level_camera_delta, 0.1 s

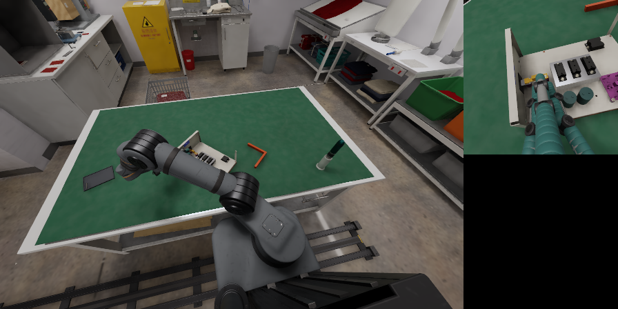R -245 665 512, 47 55 69, 87 -42 -26, 9. Base. Camera 766, 0 80 60, 100 0 0

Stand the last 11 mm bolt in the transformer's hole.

R501513501500499500497
